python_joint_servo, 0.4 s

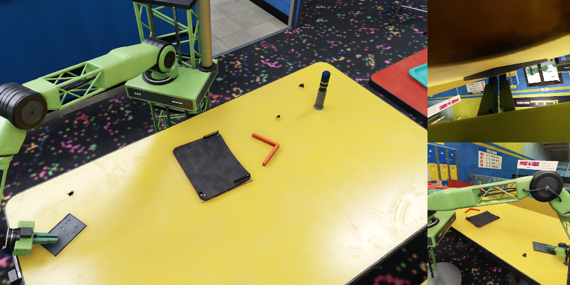R joints 12 69 72 39 92 26, 905 -28 771, -48 75 -45, -84 -54 0, 6. Torso joints 630. Base. Camera 1319 749 1971, -63 -25 -73, -33 94 -3
arm.servo_j([0.215, 1.208, 1.263, 0.683, 1.606, 0.457])
arm.gripper.move(0.006)
torso.move(0.630)
base.move(0.000, 0.000, 0.000)

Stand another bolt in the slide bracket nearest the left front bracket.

arm.servo_j([0.215, 1.203, 1.268, 0.683, 1.606, 0.457])
arm.gripper.move(0.000)
